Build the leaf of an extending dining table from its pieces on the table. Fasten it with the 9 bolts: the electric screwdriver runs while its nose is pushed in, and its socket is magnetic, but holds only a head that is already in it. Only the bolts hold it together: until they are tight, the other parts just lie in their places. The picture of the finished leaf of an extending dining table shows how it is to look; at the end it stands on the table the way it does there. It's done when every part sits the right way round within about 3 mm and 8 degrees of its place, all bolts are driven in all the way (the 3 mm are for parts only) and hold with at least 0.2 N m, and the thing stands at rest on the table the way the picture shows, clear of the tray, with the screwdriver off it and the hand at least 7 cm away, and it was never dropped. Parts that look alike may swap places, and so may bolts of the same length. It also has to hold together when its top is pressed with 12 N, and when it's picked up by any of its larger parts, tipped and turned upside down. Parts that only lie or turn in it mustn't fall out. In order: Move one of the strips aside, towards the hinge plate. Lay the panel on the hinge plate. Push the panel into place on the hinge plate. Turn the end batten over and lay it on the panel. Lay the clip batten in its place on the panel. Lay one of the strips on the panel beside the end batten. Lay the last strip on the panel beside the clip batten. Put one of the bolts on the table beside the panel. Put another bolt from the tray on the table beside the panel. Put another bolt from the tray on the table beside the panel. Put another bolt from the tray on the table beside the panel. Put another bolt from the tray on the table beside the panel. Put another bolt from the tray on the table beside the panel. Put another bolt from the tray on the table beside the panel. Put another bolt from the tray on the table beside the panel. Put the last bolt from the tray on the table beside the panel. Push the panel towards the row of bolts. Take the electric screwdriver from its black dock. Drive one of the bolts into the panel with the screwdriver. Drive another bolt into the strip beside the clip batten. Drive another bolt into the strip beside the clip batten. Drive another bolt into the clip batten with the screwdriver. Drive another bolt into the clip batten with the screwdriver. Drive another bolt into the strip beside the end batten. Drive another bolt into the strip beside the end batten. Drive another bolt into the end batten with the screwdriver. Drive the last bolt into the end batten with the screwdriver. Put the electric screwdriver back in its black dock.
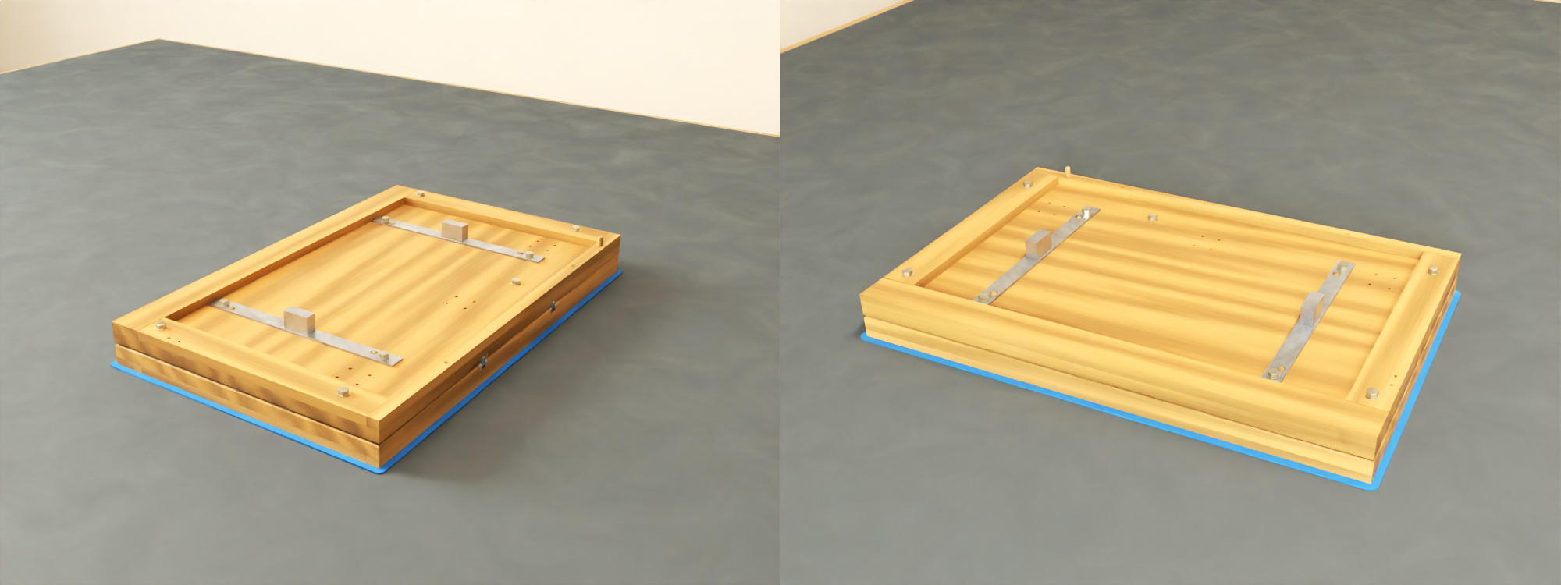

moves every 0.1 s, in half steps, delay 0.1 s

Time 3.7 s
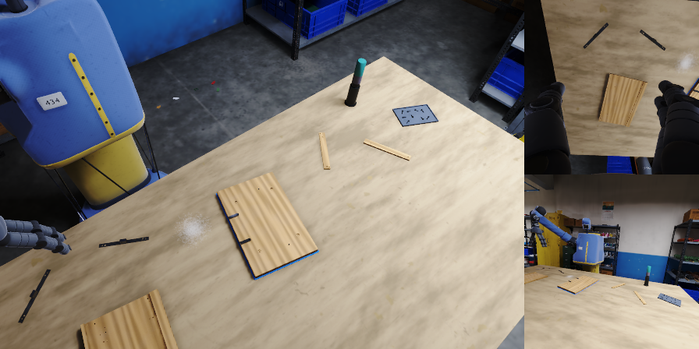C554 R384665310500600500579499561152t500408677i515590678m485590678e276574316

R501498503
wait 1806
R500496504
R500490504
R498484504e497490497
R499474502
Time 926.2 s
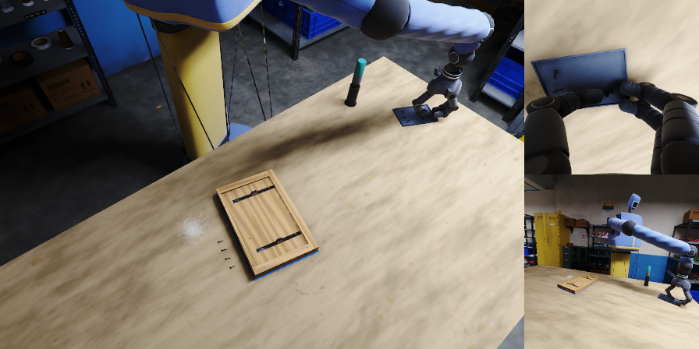C554 R665738494500600500600500501024t500476658i515522660m485523660e574612449

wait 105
Rt500503500i500497500m500497500
R497500503t500505500i500495500m500495500
R497502503t500505500m500495500
R497506503t500504500i500495500m500495500
R499506502t500503500i500495500m500495500
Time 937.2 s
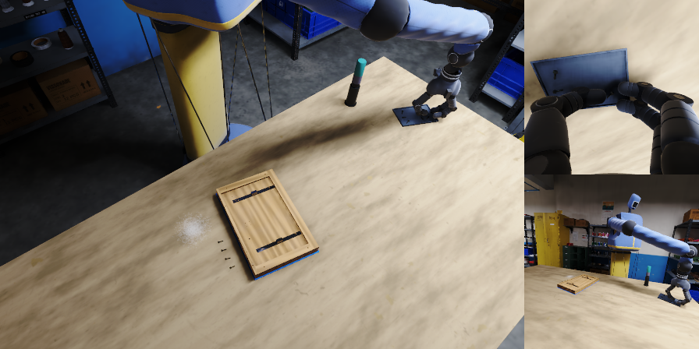C554 R665738494500600500600500501015t500480658i515518660m485518660e574612449

R499508502t500503500
R499506502t500503500
R499506502t500501499i500498499m500498499
R499504502t500505497i500495498m500495498
R499504502t500501500i500501500m500499500
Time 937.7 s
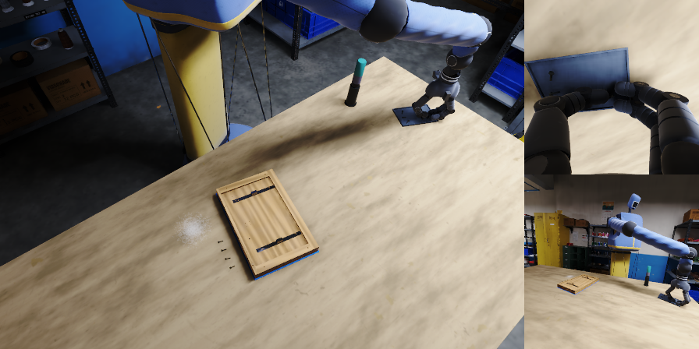C554 R665741493500600500600500501007t500484658i515513660m485514660e574614450

R498504504i500501500m500501500
R497504503i500503501m500502501
R499496502i500503502m500502501
R499496502t500499501i500503503
hold
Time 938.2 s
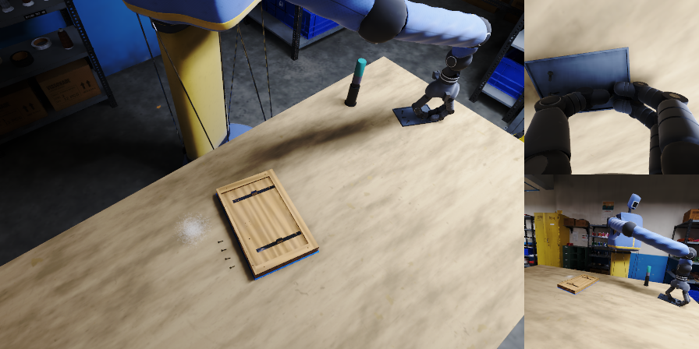C554 R665741493500600500600500501005t500485658i515513659m485513660e573614450

hold
Ri500502501
Ri500502501
Rt500504500i500498501m500497500
R497500503t500505500i500496500m500495500
Rt500505500i500495500m500495500
R497500503t500504500i500495500m500495500
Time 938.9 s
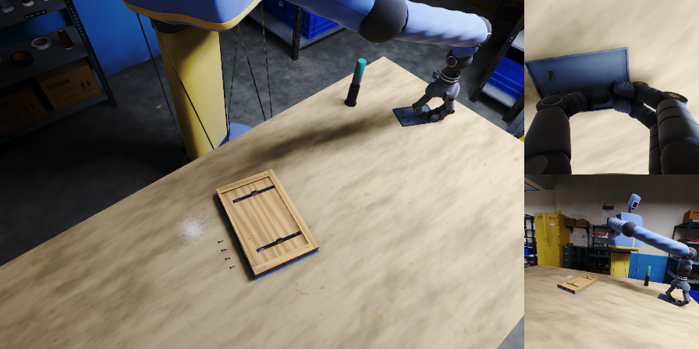C554 R665741493500600500600500501000t500488659i515511660m485511660e573614450

Rt500502499i500498499m500498499
Rt500506496i500495497m500495497
Rt500510493i500492495m500492495
Rt500510494i500492496m500492496
hold
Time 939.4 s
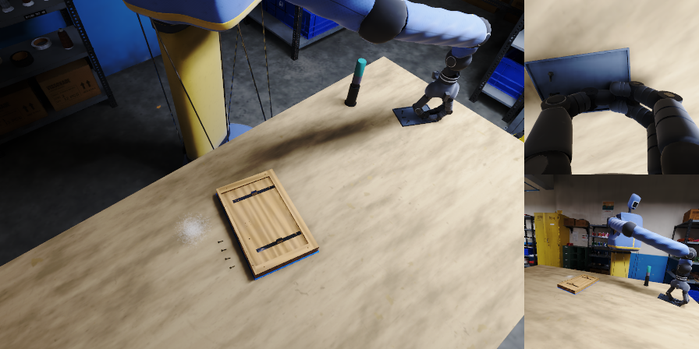C554 R664741494500600500600500501000t500494656i515506658m485506658e573615450

Ri500493497m500494497
Rt500506497i500494498m500495498
R499494502i500495498
R499488502t500505498m500496499
R497482501t500503499i500497499m500498500
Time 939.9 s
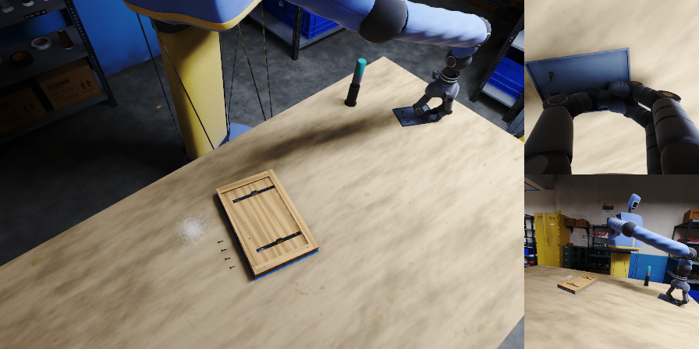C554 R664741494500600500600500501000t500495657i515505659m485504658e573614449

R497480503t500502500i500498500m500499500
R497482503t500500499i500499500m500501500
R497484501t500499500i500500501m500502500
Rt500499500
Rt500503498i500497498m500498499
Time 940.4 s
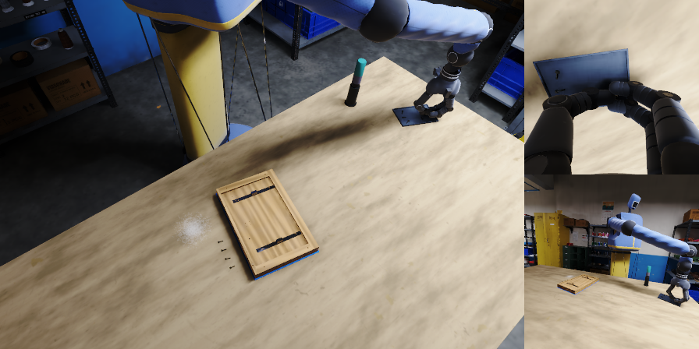C554 R664737493500600500600500501000t500493658i515506660m485505659e573612448

Rt500505497i500496497
hold
Rt500503498i500497498
Rt500502499i500498499m500499499
R498496504
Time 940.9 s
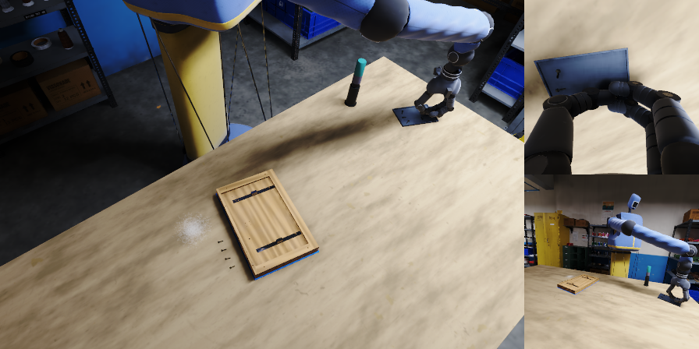C554 R664737493500600500600500501000t500495657i515505659m485504659e573612448

R499486502
R499474502
R494456498500498500500
R487446495500494500500
R468452478500486500500
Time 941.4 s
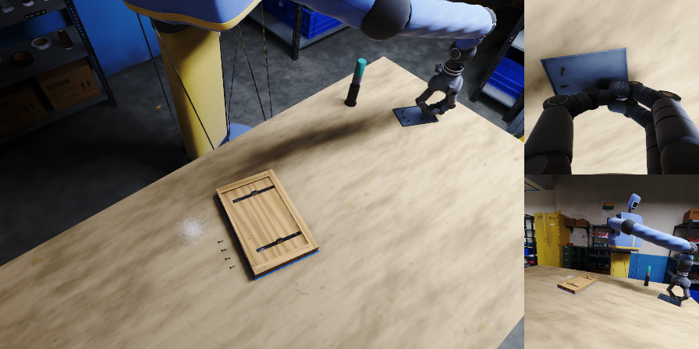C554 R663731493500600500600500502000t500495657i515506659m485504659e572608444

R446466463499478502500e472472437
R424480452499470502500
R413488448499464502500
R410492444501462503500e446480415
R414494446501462503500
